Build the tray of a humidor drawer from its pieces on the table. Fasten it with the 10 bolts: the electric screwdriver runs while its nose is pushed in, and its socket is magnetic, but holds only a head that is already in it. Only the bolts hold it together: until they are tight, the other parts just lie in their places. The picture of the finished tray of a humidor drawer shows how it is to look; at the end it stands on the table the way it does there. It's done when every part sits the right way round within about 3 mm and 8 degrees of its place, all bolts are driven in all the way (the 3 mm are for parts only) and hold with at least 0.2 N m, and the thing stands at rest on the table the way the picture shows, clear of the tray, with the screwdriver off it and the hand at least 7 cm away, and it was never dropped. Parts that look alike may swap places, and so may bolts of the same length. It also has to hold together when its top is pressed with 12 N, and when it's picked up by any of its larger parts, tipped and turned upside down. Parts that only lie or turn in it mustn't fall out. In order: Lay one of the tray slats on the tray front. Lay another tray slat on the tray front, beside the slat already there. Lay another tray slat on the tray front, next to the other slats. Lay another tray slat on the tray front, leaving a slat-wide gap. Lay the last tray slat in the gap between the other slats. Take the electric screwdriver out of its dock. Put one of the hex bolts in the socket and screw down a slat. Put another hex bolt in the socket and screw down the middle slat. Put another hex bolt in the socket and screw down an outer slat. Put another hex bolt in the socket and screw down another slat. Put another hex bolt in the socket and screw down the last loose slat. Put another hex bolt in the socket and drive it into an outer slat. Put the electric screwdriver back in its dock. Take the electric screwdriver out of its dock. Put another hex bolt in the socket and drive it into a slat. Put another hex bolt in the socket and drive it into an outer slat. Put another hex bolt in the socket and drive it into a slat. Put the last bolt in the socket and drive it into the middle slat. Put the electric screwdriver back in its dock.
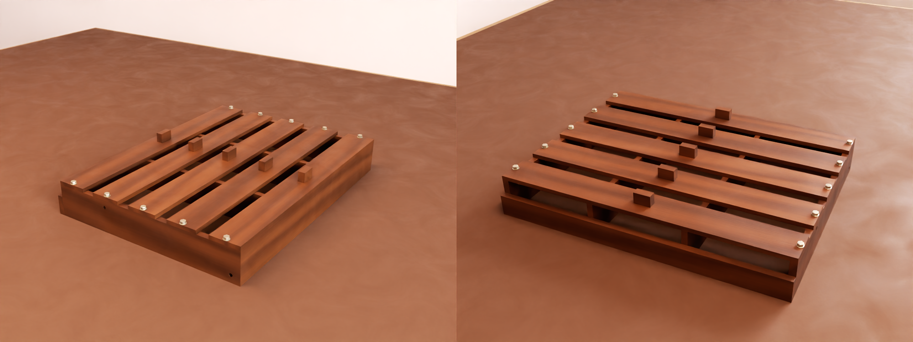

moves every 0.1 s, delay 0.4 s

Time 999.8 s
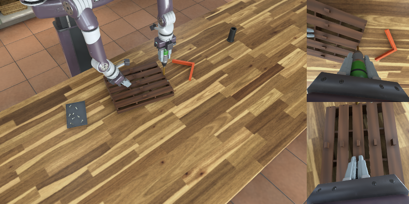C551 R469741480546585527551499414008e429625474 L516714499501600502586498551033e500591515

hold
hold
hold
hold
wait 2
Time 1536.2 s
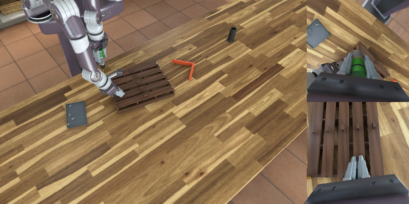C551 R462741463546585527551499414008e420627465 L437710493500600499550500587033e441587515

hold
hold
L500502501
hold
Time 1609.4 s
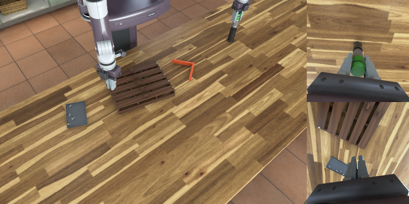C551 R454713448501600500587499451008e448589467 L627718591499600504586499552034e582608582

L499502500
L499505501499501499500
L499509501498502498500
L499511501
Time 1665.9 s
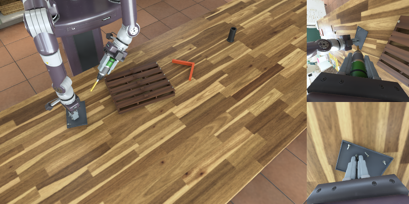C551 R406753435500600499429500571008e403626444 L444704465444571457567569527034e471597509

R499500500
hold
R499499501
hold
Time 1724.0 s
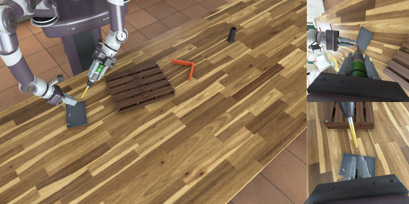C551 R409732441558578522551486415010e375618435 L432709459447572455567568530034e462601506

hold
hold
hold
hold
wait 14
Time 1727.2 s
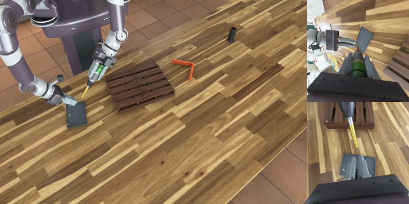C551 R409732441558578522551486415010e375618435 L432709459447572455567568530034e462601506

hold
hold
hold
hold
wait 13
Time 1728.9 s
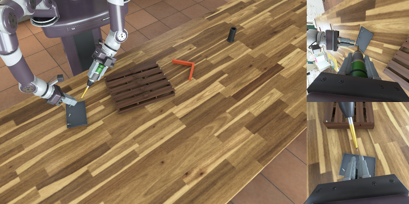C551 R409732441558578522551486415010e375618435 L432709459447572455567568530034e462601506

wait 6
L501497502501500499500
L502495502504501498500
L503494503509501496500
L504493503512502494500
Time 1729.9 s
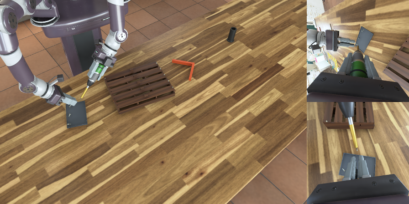C551 R409732441558578522551486415010e375618435 L432709459447572455567568530034e462601506

L505491502514502492500
L506490501516502491500
L505492501516502491500
L505493501516502491500
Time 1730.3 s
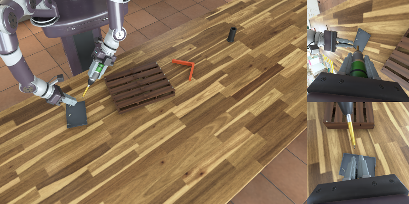C551 R409732441558578522551486415010e375618435 L433707460450578463570562535034e461598506

R504499503 L504494501516502491500
R509499505 L504496501515502491500
R520500508501500500500 L504498503514502490500
R531500512503500500500 L505499507513501490500
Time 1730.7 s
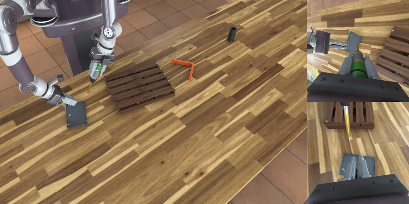C551 R409732441558578522551486415010e375618435 L435704460459590485578543545034e459591501

R539499515503500500500 L507497517507500489500
R543499517503500500500 L509495528499499487500
R543499519504500500500 L510497537494499487500
R543499518504500500500 L509499540493499487500
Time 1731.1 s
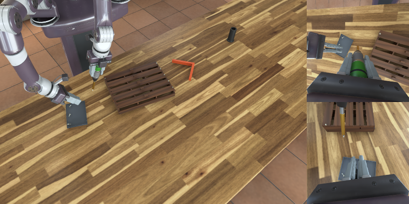C551 R415732444558578523551487415010e380618435 L436703461472596507584520550034e455591498

R544501517503500500500 L506503534494499489500
R545503517503500499500 L504507524495500493500
R544503518504500499500 L502507513498500496500
R542502519504500500500 L501505506
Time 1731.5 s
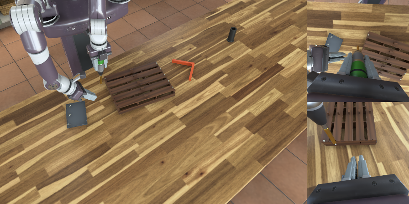C551 R433732451557577528552493415010e396619438 L440703472490599505586506551034e451586502

R534505516 L500502502500500500500
R525509511502501499500
R514511506
R504512502
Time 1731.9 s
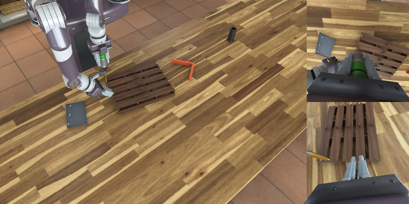C551 R452734458557576533552498415010e414621444 L441706480500600499586500552034e447583506

R500510500 L499499501
R500507500
R500504501
hold
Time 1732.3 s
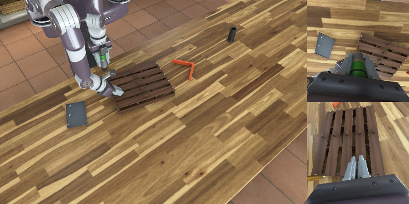C551 R461738462557574534552500414010e423626449 L441706481500600499586501552034e446584506

R500502501
hold
hold
hold
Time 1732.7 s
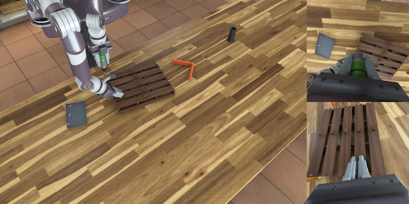C551 R461741462558574534552500414010e423629448 L441706481500600499586501552034e446584506

hold
hold
hold
hold
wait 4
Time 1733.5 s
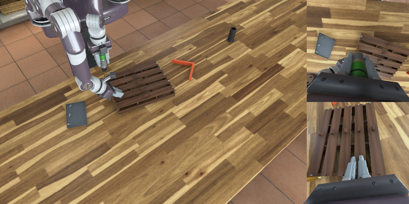C551 R461741462558574534552500414010e423629448 L441706481500600499586501552034e446584506

hold
hold
hold
hold
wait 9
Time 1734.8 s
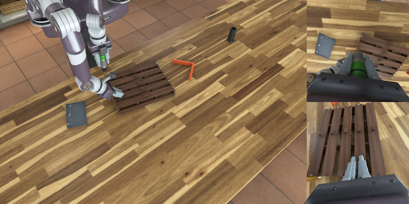C551 R461741462558574534552500414010e423629448 L441706481500600499586501552034e446584506

hold
hold
hold
hold
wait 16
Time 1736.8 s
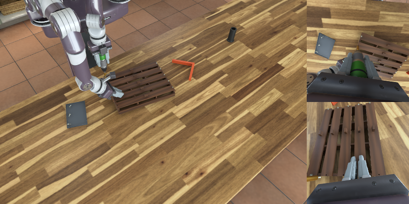C551 R461741462558574534552500414010e423629448 L441706481500600499586501552034e446584506

hold
hold
hold
hold
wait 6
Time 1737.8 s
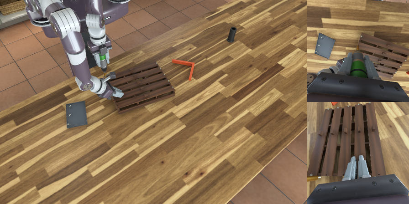C551 R461741462558574534552500414010e423629448 L441706481500600499586501552034e446584506

hold
hold
hold
hold
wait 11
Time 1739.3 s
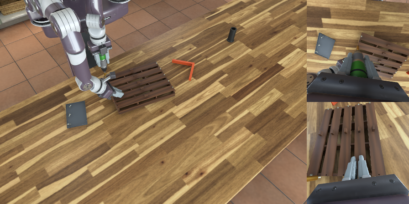C551 R461741462558574534552500414010e423629448 L441706481500600499586501552034e446584506

hold
hold
hold
hold
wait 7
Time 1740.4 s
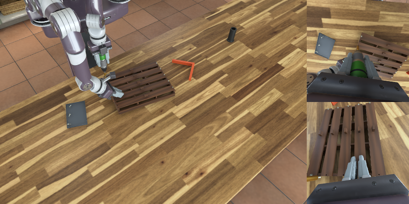C551 R461741462558574534552500414010e423629448 L441706481500600499586501552034e446584506

hold
hold
hold
hold
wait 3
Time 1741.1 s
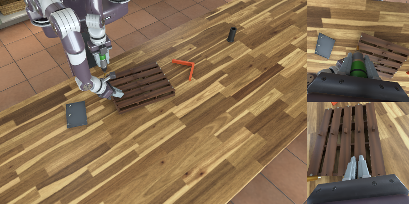C551 R461741462558574534552500414010e423629448 L441706481500600499586501552034e446584506

hold
hold
hold
hold
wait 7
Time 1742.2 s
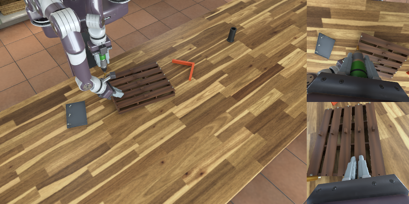C551 R461741462558574534552500414010e423629448 L441706481500600499586501552034e446584506

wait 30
L500499501
L501501501
L501503500
L502505500
L502506501
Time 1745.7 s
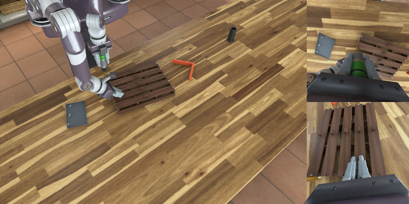C551 R461741462558574534551500414010e423629448 L441706481500600499586501552034e446584506

L502505501
L501503501
L500502501
hold
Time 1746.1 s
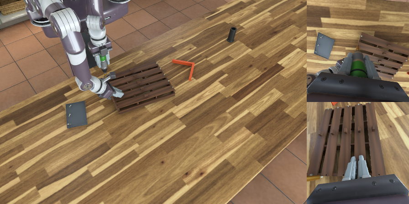C551 R461741462558574534551500414010e423629448 L442708480500600499586501552034e447585504

hold
hold
hold
hold
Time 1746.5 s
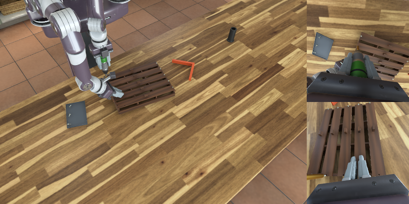C551 R461741462558574534551500414010e423629448 L442711481500600499586501552034e447587503

hold
hold
hold
hold
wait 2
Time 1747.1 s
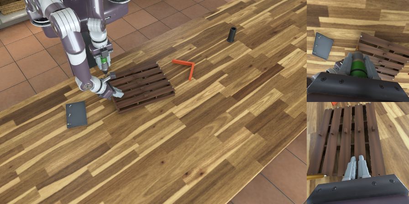C551 R461741462558574534551500414010e423629448 L442711481500600499586501552034e446587503

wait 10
L501499501
hold
hold
hold
hold
hold
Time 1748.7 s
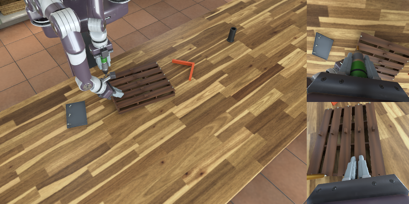C551 R461741462558574534551500414010e423629448 L442711481500600499586501552034e447587503

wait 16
L500500501
L501502501
L500503501
L500502501
L499501501
hold
hold
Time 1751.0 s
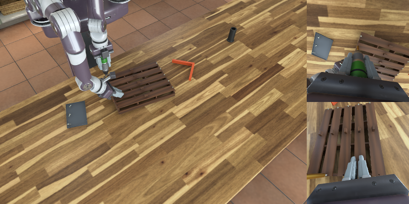C551 R461741462558574534551500414010e423629448 L442712481500600499586501552034e447588502

L500499501
hold
hold
hold
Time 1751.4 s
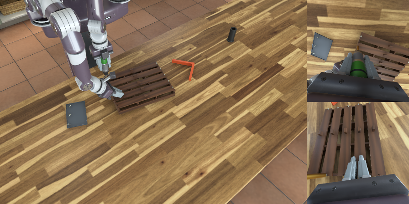C551 R461741462558574534551500414010e423629448 L442713481500600499586500552034e446589502

hold
hold
hold
hold
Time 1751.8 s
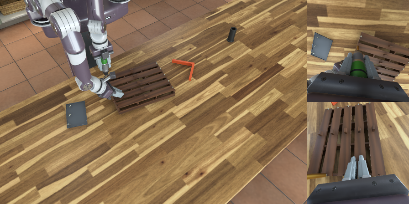C551 R461741462558574534551500414010e423629448 L442713481500600499586500552034e446589502

hold
hold
hold
hold
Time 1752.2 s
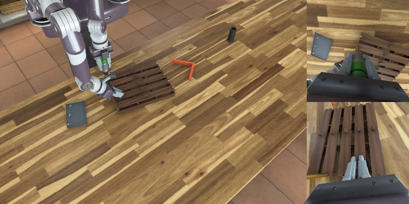C551 R461741462558574534551500414010e423629448 L442713481500600499586500552034e446589502

hold
hold
hold
hold
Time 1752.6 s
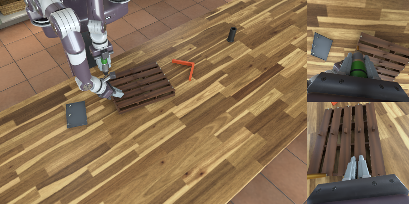C551 R461741462558574534551500414010e423629448 L442713481500600499586500552034e446589502

hold
hold
hold
hold
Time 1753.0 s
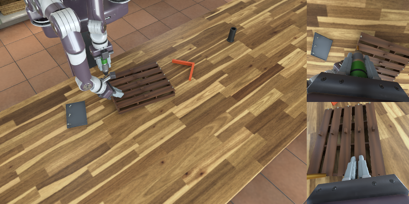C551 R461741462558574534551500414010e423629448 L442713481500600499586500552034e446589502

hold
hold
hold
hold
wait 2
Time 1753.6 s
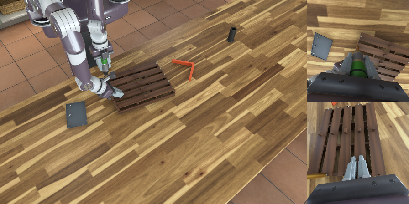C551 R461741462558574534551500414010e423629448 L442713481500600499586500552034e446589502

hold
hold
hold
hold
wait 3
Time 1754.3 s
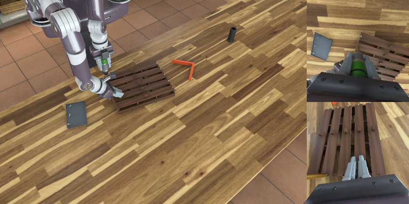C551 R461741462558574534551500414010e423629448 L442713481500600499586500552034e446589502

hold
hold
hold
hold
hold
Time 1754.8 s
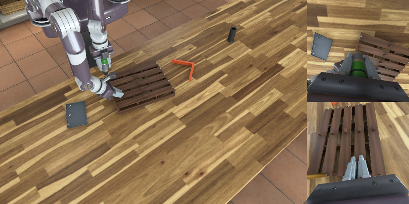C551 R461741462558574534551500414010e423629448 L442713481500600499586500552034e446589502

hold
hold
hold
hold
hold
